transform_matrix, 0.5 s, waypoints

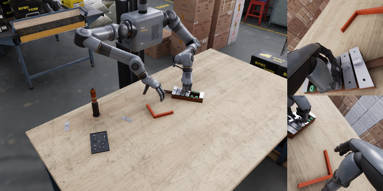R 496 -288 134, 0 0 -100, 87 50 0, 96, tips 17 -13 122, 29 106 123, 6 107 125, -18 107 121. L 509 -21 41, 0 0 -100, -76 65 0, 0, tips 18 -35 107, 25 -55 109, 6 -44 69, -13 -41 61. Base. Camera 1363 -1083 991, -62 51 -59, 64 77 -1
right matrix: -0.498 0.867 0.001 0.496 0.867 0.498 -0.003 -0.288 -0.003 -0.001 -1.000 0.134; gripper: 0.096; thumb: 0.017 -0.013 0.122; index: 0.029 0.106 0.123; middle: 0.006 0.107 0.125; ring: -0.018 0.107 0.121
left matrix: -0.650 -0.760 0.000 0.509 -0.760 0.650 0.000 -0.021 0.000 0.000 -1.000 0.041; gripper: 0.000; thumb: 0.018 -0.035 0.107; index: 0.025 -0.055 0.109; middle: 0.006 -0.044 0.069; ring: -0.013 -0.041 0.061
base: 0.000 0.000 0.000

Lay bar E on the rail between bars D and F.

right matrix: -0.498 0.867 0.001 0.496 0.867 0.498 -0.004 -0.288 -0.004 -0.001 -1.000 0.134; index: 0.029 0.106 0.124
left matrix: -0.632 -0.775 0.000 0.509 -0.775 0.632 0.000 -0.022 0.000 0.000 -1.000 0.038; thumb: 0.018 -0.034 0.107; index: 0.025 -0.056 0.109; middle: 0.006 -0.044 0.068
